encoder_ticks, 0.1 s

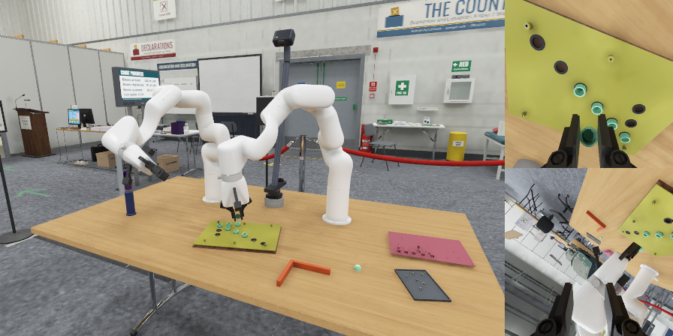R joints -9 14 -2 108 65 86 16, 572 -212 283, 1 91 -41, -77 -25 -59, 34. L joints 63 18 -28 114 16 60 62, 430 27 115, -19 1 -98, 58 -80 -12, 19. Camera 1371 569 547, -87 -44 -23, -45 89 -1
1940,2210,2025,3276,2782,3025,2234,34,2769,2257,1724,3346,2234,2735,2753,19

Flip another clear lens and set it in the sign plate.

1923,2220,2020,3256,2774,3046,2136,34,2893,2263,1705,3368,2021,2665,2934,10
